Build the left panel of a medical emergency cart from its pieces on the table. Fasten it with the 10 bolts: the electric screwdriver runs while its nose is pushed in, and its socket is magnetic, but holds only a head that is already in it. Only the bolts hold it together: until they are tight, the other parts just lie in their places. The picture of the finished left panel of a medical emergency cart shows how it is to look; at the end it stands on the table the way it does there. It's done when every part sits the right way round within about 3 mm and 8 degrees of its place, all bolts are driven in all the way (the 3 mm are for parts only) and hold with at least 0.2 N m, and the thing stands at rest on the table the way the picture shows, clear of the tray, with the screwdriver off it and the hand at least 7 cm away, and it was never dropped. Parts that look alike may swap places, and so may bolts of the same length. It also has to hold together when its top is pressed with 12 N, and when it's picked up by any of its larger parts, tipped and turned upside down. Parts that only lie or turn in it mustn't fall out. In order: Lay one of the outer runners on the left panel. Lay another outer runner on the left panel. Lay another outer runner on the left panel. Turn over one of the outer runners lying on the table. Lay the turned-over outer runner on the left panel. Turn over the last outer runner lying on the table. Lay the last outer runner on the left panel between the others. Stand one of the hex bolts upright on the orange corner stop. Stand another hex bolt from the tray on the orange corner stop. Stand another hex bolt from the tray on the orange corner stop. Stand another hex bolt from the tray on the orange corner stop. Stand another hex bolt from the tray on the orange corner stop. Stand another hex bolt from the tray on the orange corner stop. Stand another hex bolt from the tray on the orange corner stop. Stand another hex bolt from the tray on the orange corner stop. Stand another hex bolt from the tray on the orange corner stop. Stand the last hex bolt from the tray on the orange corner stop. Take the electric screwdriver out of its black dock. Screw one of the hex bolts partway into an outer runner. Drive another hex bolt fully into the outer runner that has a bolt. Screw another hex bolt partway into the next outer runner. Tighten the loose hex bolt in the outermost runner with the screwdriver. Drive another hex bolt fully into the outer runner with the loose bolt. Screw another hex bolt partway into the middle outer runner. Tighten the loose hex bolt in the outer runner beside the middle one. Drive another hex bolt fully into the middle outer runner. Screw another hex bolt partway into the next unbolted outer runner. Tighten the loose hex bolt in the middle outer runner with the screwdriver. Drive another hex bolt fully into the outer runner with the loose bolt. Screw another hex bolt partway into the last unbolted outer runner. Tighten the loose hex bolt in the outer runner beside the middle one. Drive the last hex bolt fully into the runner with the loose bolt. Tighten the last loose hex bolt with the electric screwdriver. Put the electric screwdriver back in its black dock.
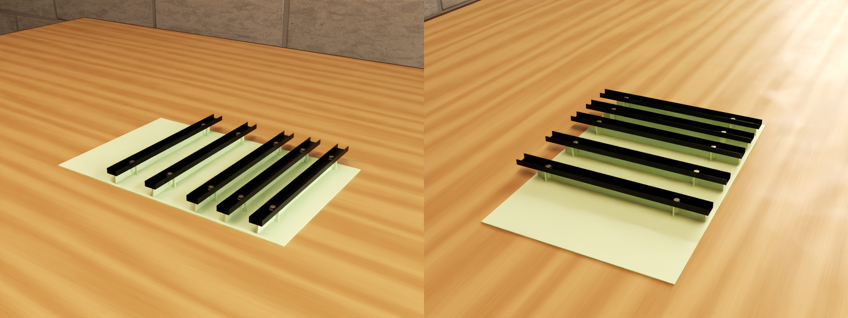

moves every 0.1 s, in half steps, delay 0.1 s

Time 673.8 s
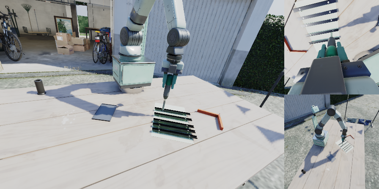C528 R538564395501600499401501515034e512439435

R498514499
R501506498
R501504498
hold
